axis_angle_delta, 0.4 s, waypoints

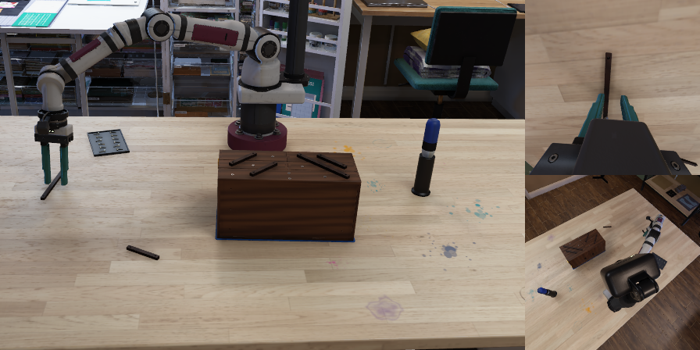R 253 -514 23, 17 -3 -99, 17 99 0, 30. Camera 1669 -161 808, -87 9 -48, 8 100 4

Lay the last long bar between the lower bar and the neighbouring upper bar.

position: -0.4 -0.3 0.5; rotation: 0.94 0.23 -0.23 0.1
